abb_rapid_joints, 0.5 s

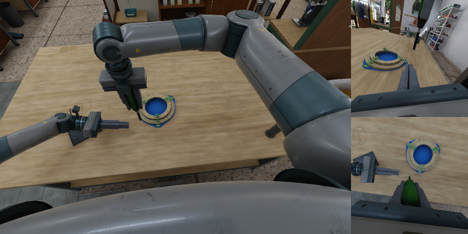R joints 84 3 -87 105 -96 94 -78, 467 112 231, 1 1 -100, 0 -100 -1, 34. L joints 34 59 -70 94 -30 50 -90, 473 188 73, 0 -96 -28, -93 -10 36, 2. Torso joints 759. Camera 123 -5 707, 50 -6 -86, -11 -99 0
T_ROB_R: MoveAbsJ [83.6,2.7,-86.7,104.9,-96.2,94.3,-78.3], vmax, fine, tool0;
T_ROB_R: g_MoveTo 33.7;
T_ROB_L: MoveAbsJ [34.5,58.7,-70.5,93.5,-30.1,49.6,-89.8], vmax, fine, tool0;
T_ROB_L: g_MoveTo 1.8;
Set_torso [759.0];

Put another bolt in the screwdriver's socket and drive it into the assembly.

T_ROB_R: MoveAbsJ [83.8,2.6,-86.6,104.9,-96.0,94.4,-78.2], vmax, fine, tool0;
T_ROB_R: g_MoveTo 23.6;
T_ROB_L: MoveAbsJ [28.0,52.9,-63.8,92.7,-26.8,51.2,-113.9], vmax, fine, tool0;
T_ROB_L: g_MoveTo 0.0;
Set_torso [757.9];
